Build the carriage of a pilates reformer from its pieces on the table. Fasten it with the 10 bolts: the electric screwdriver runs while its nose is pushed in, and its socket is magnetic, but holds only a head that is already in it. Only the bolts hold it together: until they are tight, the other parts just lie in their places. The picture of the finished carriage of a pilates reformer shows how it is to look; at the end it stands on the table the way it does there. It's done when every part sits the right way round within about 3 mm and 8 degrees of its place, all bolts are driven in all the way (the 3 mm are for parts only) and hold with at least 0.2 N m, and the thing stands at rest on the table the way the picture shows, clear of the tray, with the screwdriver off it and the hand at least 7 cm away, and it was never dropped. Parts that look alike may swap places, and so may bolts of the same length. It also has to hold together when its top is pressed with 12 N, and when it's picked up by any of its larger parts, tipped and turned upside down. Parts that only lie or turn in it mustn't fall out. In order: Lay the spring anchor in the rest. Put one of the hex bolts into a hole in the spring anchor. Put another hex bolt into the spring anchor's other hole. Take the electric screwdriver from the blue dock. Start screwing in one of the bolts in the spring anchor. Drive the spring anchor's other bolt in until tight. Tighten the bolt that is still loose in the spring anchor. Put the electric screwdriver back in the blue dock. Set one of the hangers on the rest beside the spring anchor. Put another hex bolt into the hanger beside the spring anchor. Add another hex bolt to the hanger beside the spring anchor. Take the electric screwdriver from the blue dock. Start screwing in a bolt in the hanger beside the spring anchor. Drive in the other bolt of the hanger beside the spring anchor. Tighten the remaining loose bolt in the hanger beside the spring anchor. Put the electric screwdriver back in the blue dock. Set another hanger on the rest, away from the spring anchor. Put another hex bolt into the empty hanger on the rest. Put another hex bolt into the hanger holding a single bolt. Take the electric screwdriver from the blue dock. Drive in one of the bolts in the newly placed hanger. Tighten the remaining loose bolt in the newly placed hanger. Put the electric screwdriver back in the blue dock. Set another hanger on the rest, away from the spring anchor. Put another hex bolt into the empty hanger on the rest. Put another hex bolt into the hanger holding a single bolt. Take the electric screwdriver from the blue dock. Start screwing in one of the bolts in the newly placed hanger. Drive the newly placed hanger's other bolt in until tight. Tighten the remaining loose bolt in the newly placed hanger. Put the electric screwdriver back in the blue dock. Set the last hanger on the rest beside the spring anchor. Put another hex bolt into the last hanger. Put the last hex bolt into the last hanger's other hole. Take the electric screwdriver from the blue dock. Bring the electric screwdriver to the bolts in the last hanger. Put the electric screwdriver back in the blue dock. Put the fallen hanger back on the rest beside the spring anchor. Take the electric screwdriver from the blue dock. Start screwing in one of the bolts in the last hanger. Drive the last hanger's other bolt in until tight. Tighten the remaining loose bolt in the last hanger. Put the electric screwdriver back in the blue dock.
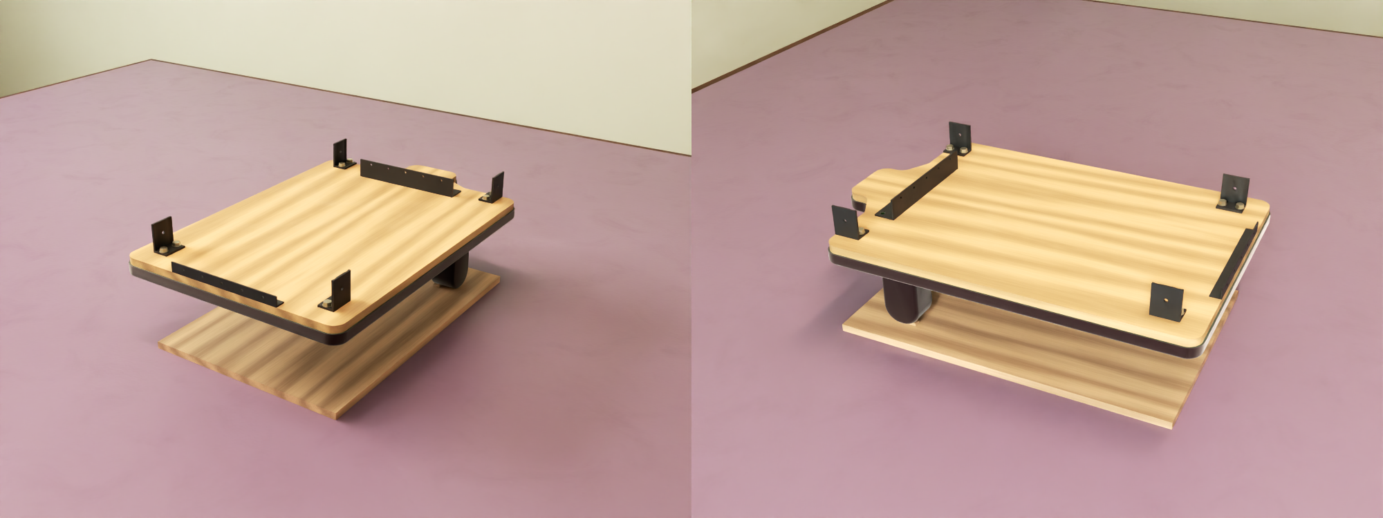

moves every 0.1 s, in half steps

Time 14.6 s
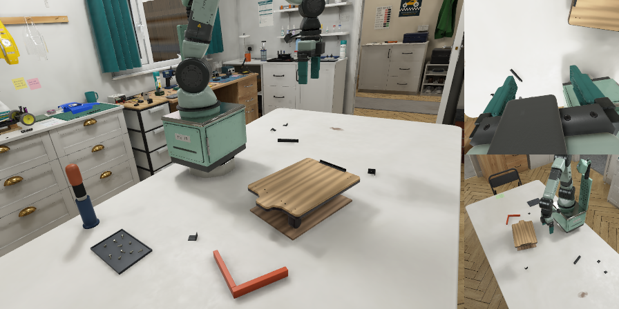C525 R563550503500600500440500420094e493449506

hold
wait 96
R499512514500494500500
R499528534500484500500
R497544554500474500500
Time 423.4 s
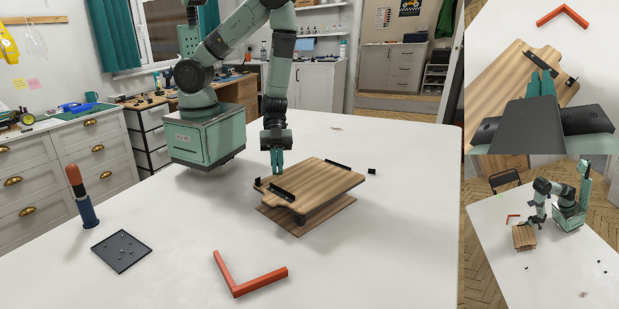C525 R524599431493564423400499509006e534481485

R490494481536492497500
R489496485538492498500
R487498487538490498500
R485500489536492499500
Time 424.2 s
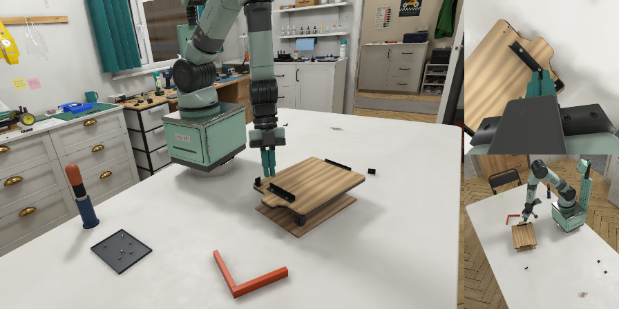C525 R516599426501596470400500496006e510466470

R471508505538492502500
R471510507534492503500
R473512507532494503500
R479516508524496502500
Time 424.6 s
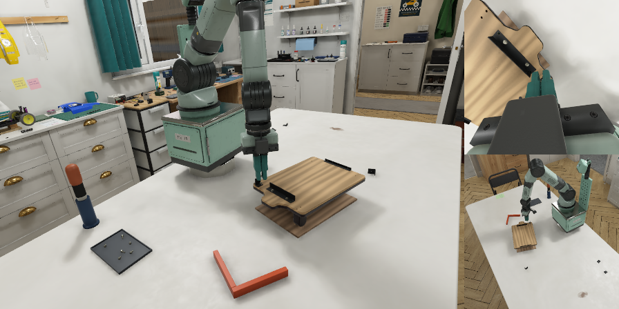C525 R511601428501600494400500491006e506467463

R483520506518496502500
R492514503
R498506502
hold
hold
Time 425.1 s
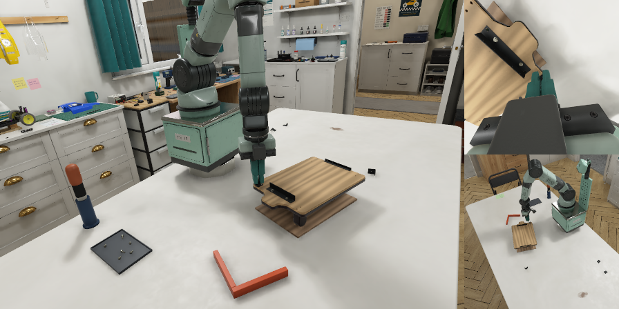C525 R509603428500600500401500489006e505469459

hold
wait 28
R500504502
R500510502
R500514504502500502500
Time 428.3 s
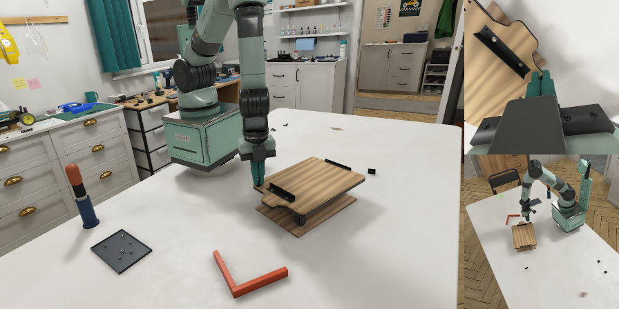C525 R509605429500600500401500489006e505470459

R500514504
R500512504
R500508502
R500504500
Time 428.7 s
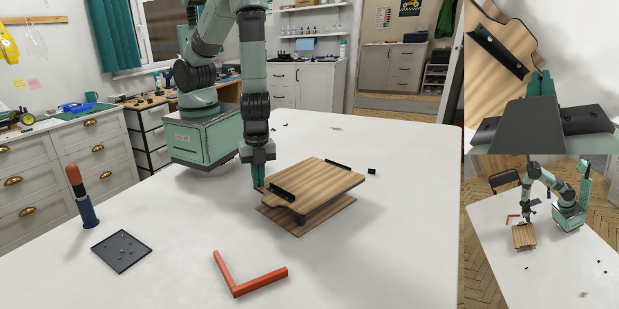C525 R509607429499600500401499489006e506471457

hold
hold
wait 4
R500502500502500498500
hold
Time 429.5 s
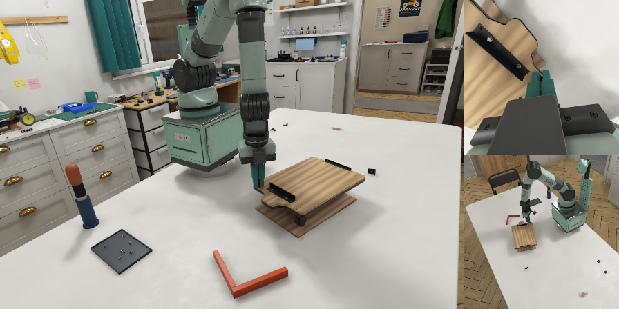C525 R509607429500600501401500489006e506472457

R500504500
R500504500
R500504500
hold
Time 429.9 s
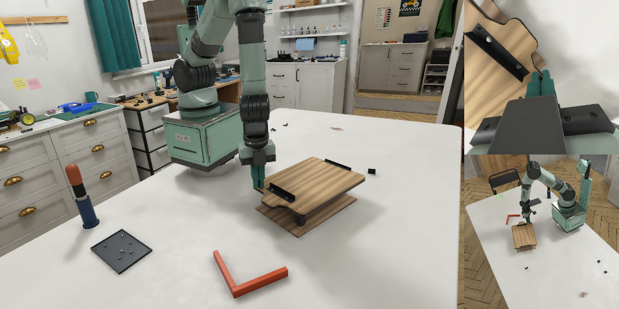C525 R509608429500600501401500489006e505472456

R500502500
hold
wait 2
Re489498493
hold
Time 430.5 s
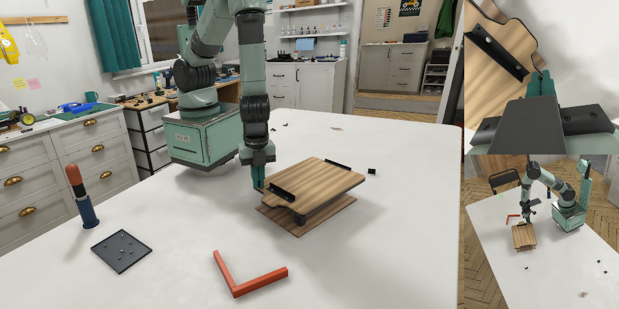C525 R509608429500600501401500489006e505472455

hold
hold
R500502500
R500504500500500500514
